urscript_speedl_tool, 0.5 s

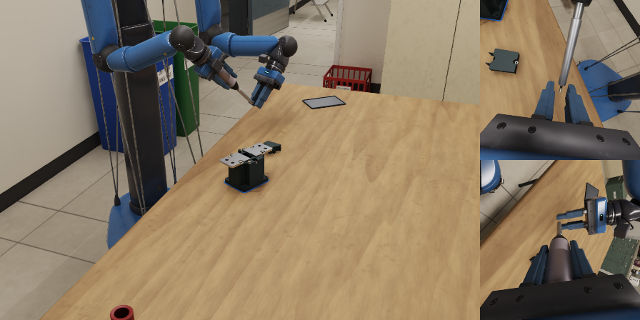R -44 524 1573, 58 71 39, 55 -70 45, 35. L 46 632 1649, -49 76 -42, -64 1 77, 22. Base. Camera 737, -1 46 89, 100 2 0

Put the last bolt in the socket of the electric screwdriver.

speedl(in_tool([-0.002, 0.000, -0.016, 0.00, 0.00, 0.00]), a=5) # right
rq_move(183) # right
speedl(in_tool([-0.002, -0.001, -0.015, 0.00, -0.01, 0.02]), a=5) # left
rq_move(88) # left
set_base([0.000, 0.000, 0.000])
